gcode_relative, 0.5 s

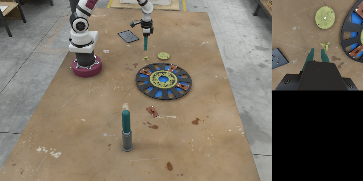R 328 169 824, -1 1 -100, 13 -99 -1, 23. Camera 385 -996 1563, -7 72 -69, 100 10 0

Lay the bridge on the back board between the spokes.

G91 G1 X14.0 Y-30.5 Z-1.4 A0.4 B-0.3 C1.5 S23.3
